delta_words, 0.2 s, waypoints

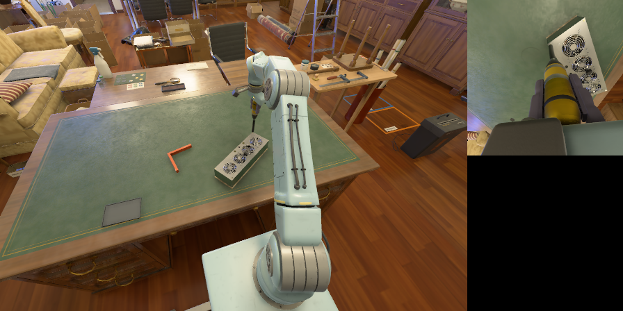R 93 536 759, -3 100 -2, 50 -1 -87, 33. Base. Camera 1523, 0 76 65, 100 0 0

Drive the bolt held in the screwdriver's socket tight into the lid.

R down 2 close 32 B500500500
